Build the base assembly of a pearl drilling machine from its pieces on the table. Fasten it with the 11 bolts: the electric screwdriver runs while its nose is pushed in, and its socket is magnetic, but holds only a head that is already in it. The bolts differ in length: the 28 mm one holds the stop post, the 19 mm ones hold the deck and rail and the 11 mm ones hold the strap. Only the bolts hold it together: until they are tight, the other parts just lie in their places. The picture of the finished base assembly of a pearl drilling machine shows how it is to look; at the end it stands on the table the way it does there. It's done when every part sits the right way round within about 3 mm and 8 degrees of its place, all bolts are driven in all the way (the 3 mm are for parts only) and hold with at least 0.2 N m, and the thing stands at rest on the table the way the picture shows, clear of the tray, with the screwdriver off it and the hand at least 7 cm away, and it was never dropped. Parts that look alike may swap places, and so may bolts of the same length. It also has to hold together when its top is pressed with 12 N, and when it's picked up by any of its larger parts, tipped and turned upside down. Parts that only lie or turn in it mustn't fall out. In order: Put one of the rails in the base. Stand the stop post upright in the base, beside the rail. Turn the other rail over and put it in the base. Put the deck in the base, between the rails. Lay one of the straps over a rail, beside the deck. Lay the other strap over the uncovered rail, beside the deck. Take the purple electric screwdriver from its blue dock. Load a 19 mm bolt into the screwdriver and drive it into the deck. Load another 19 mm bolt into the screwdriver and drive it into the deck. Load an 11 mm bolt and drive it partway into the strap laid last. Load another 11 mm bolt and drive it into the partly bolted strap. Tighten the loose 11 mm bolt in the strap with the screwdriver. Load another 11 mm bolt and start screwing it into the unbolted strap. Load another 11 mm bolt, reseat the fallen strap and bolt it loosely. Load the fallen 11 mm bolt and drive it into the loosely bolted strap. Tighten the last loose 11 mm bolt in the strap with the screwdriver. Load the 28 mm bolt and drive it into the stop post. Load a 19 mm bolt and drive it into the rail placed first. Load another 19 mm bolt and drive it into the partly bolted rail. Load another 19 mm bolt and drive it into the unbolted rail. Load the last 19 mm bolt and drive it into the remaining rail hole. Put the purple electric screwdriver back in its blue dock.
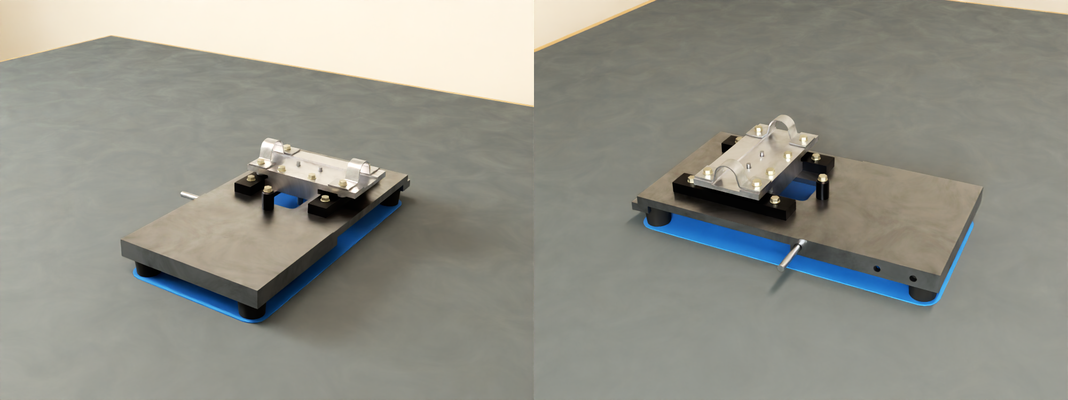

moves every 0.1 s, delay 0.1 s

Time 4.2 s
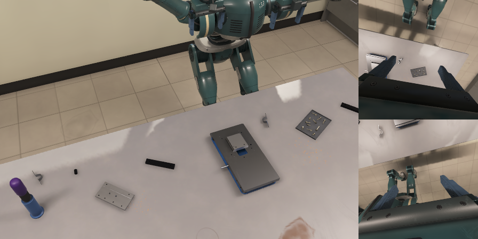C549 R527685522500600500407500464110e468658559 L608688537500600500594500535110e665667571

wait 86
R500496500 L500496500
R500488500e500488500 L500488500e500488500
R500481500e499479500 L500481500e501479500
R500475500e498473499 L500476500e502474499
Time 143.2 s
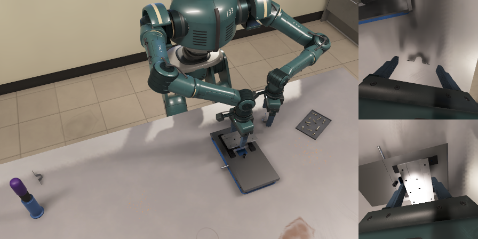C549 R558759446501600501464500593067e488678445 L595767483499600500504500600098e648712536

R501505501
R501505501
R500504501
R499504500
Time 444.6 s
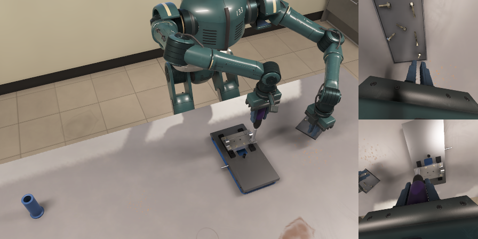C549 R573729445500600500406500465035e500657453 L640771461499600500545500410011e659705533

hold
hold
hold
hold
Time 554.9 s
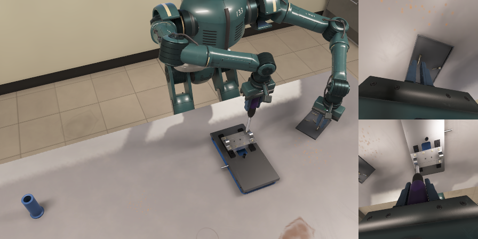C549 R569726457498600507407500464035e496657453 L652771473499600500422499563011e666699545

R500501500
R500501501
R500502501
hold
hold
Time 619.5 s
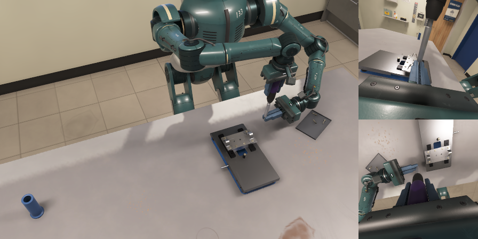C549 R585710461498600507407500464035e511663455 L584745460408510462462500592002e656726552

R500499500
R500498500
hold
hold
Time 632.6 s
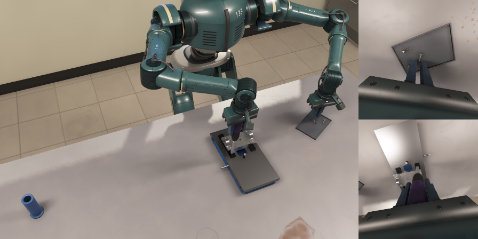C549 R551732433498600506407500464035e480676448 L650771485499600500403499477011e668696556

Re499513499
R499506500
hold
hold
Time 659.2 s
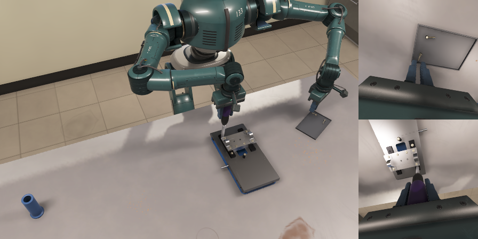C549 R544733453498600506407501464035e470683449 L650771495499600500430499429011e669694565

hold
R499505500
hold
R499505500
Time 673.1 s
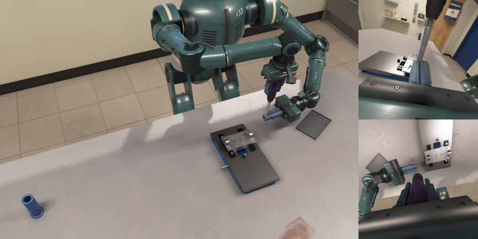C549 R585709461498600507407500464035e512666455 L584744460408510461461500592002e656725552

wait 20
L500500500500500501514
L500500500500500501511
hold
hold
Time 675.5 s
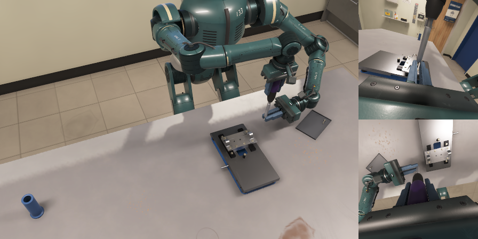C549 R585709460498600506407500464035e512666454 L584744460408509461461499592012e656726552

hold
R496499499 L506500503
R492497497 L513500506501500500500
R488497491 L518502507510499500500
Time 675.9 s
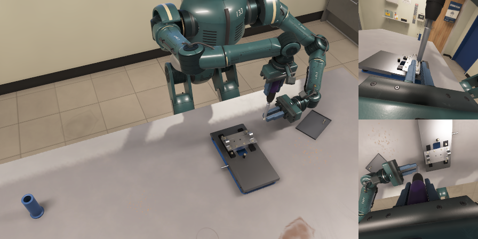C549 R584709460498600506407500464035e511666454 L586744461408509461461499592013e657726552

R484499485 L521505507522497500500
R481507474 L525506508533494500500
R482515465 L530508508540491500503
R486521465 L531509508543488501500
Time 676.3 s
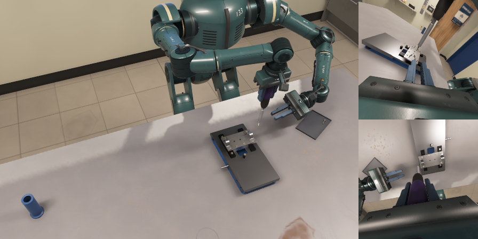C549 R577711452498600506407500464035e505668452 L596746464411524462455466583013e662718556

R491524471 L530509509543485501497
R495522481 L528509509542483500500
R497517490 L527509507542481499500
R499513496 L526508506540478499500
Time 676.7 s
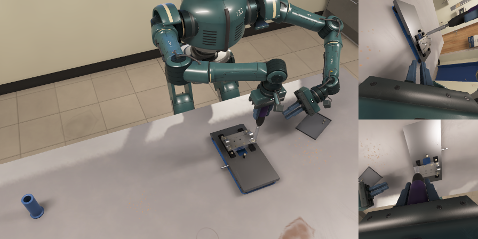C549 R573721441498600507407500464035e501673450 L609750467419547465442426535011e667705558

R500510499 L527507507539475498500
R500505500 L526507507538473497500
R500501500 L526508506536471497500e503482496
Re500496500 L526508505534469496500
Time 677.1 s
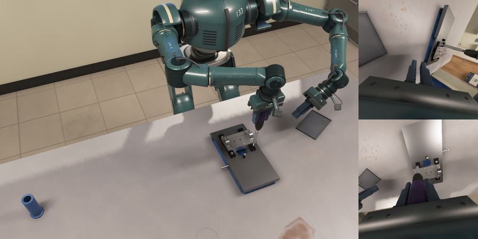C549 R573725440498600506407500464035e501676449 L620753470433569471439427467011e668697558

L526508505532467496500
L526508505529466495500
L526509506528464494500
L526507506526463493500
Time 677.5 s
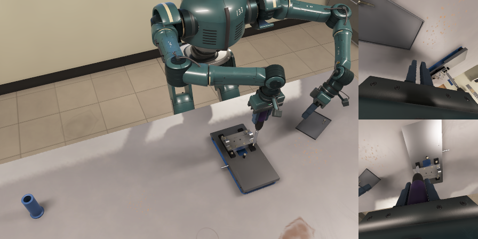C549 R573725440498600506407500464035e501675449 L632757472451585478466459416011e669690556

L527508506524462492500
L528509506521460490500
L528510507519459489500
L528511507516459489500
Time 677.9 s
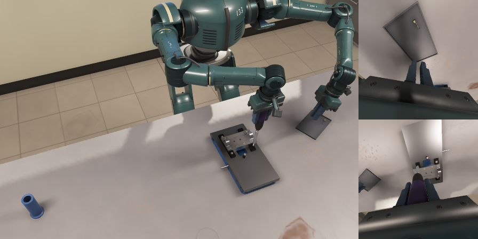C549 R573725440498600506407500464035e501675449 L643761475474596488518493402011e669687553

L528512507514460488500
L525513506511464489500
L520514504507470490500
L512515503504480493500
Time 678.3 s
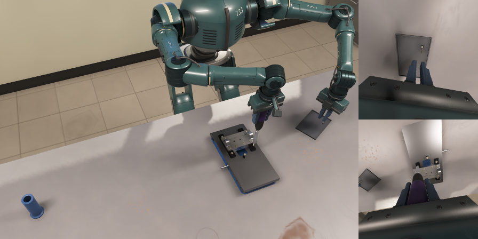C549 R573725440498600506407500464035e501675449 L655766477494600498568502426011e668687550

L506513502502490496500
L502508501
L500503500500499500500
hold
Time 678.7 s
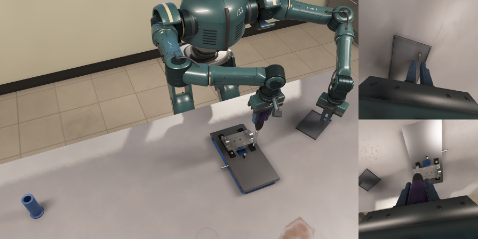C549 R573725440498600506407500464035e501675449 L657771478500600500577500437011e668688547

hold
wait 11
R499501502
R498503503
R498504502
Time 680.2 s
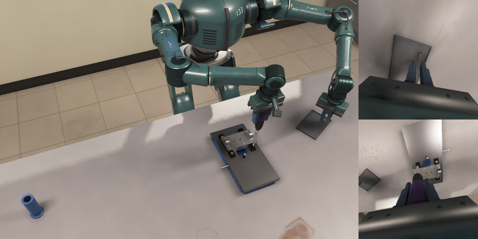C549 R573725440498600506407500464035e500675449 L657771478499600500577501437011e668688547

R499503501
R500503500
R500502499
R500502499
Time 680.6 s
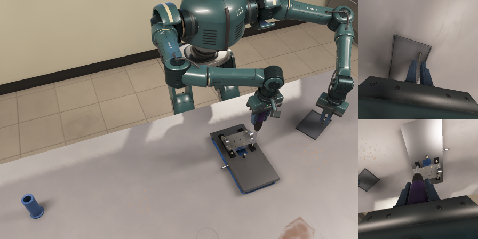C549 R572727441498600506407500464035e500676449 L657771478499600500577501437011e668688547

R500501500
R500501501
R500501501
R500502500
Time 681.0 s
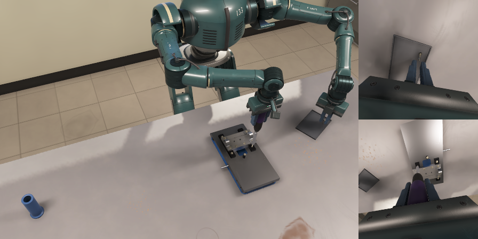C549 R572728441498600506407500464035e500676449 L657771478499600500577501437011e668688547

R500502500
hold
hold
hold
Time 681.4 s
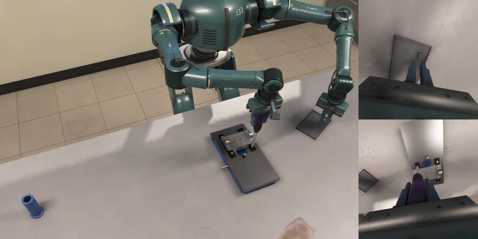C549 R572729441498600506407500464035e500677449 L657771478499600500577501437011e668688547

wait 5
R499501500
R499505501
R499508501
R499508501
R498508501
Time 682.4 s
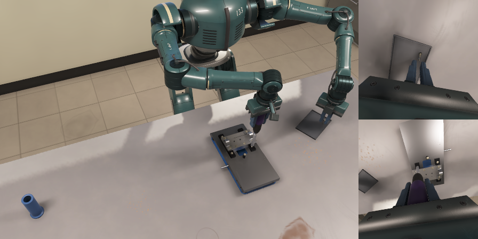C549 R572731441498600506407501464035e499678449 L657771478499600500577501437011e668688547

R498509501
hold
hold
hold
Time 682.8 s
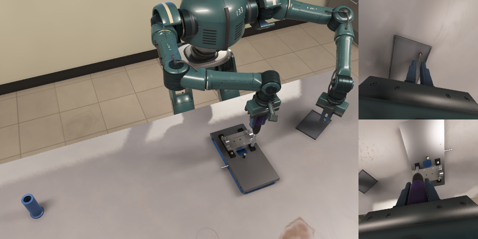C549 R572732441499600506407501464035e498678449 L657771478499600500577501437011e668688547

hold
hold
R499505501
hold
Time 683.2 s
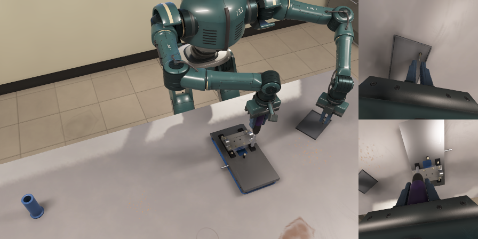C549 R572732441499600506407501464035e498679449 L657771478499600500577501437011e668688547

Re501508500
R499506501 L501500500
hold
hold
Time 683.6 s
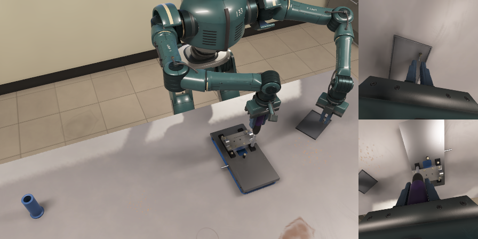C549 R572732441499600505407501464035e498680449 L657771478499600500577501437011e668689548

hold
R499506501
hold
hold
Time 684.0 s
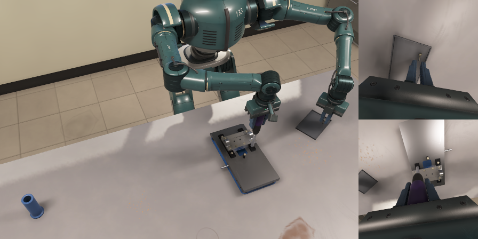C549 R572733441499600505407501464035e498680449 L658771478499600500577501437011e668689548

R499506501
hold
hold
hold
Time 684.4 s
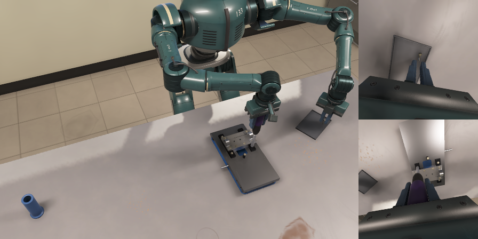C549 R572733441499600505407501464035e498680449 L658771478499600500577501437011e668689548

R499506501
hold
hold
R499506501
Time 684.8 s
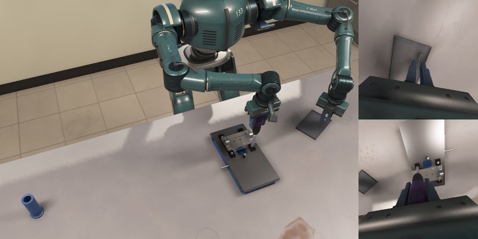C549 R572733441499600505407501464035e498680449 L658771478499600500577501437011e668689548

hold
R499506501
hold
R499506501
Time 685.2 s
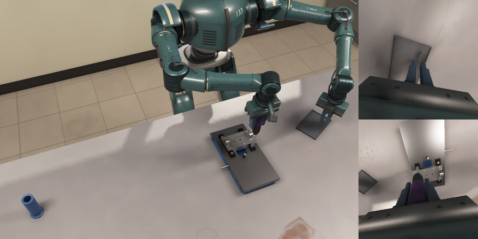C549 R572733441499600505407501464035e498680449 L658771478499600500577501437011e668689548

hold
R499507501
hold
hold
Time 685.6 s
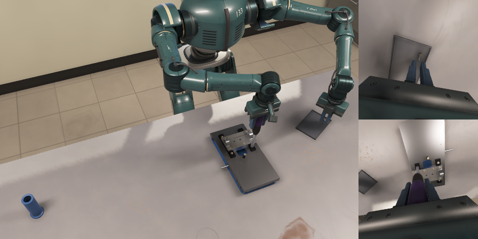C549 R572733441499600505407501464035e498680449 L658771478499600500577501437011e668689548

R499506501
hold
R499506501
hold
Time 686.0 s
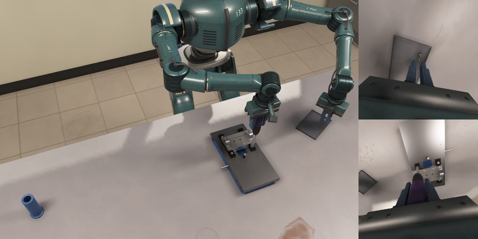C549 R572733441499600505407501464035e499681449 L658771478499600500577501437011e668689548

R499506501
R499507501
hold
hold
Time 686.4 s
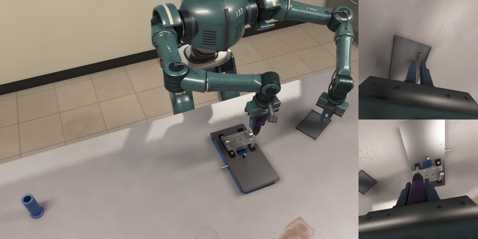C549 R572734441499600505407501464035e499681449 L658771478499600500577501437011e668689548

hold
hold
hold
hold
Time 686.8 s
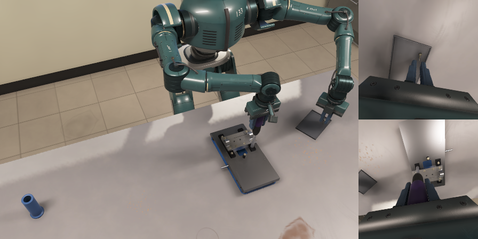C549 R572734441499600505407501463035e499681449 L658771478499600500577501437011e668689548

L502501501500498500500e500497501
L504502503500496500500
L504503504500495500500
L503504504500496500500
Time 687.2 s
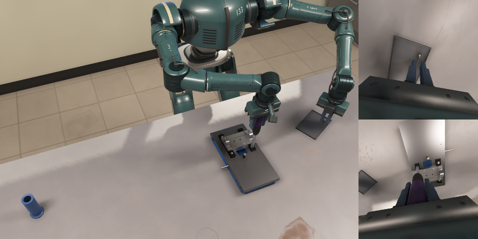C549 R572734441499600505407501464035e499680449 L658771479499600500579500439011e668688548

L502504501
L501505500500499500500
L500506500
L500506500
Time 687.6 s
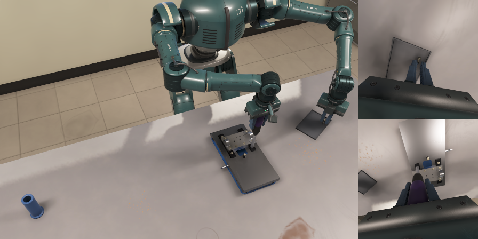C549 R572734441499600505407501464035e499680449 L659773480499600500582500442011e668689549

L500506500
L500506500
L500505500
L500503500
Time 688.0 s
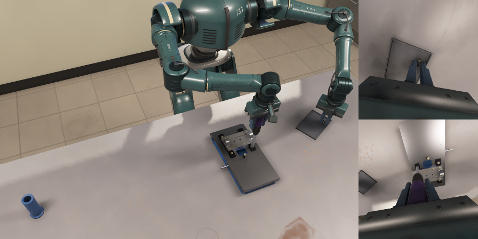C549 R572734441499600505407501464035e499680449 L659776480499600500582501442011e668690548

R499507501 L500500500
hold
hold
hold
hold
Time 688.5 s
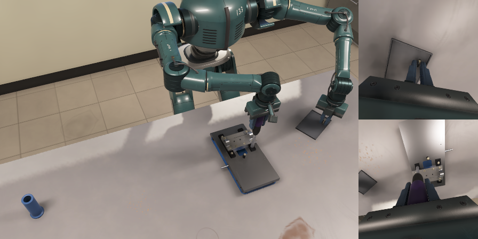C549 R572734441499600505407501464035e499680449 L659776480499600500582500442011e668690548

hold
L500500499500500500489
hold
hold
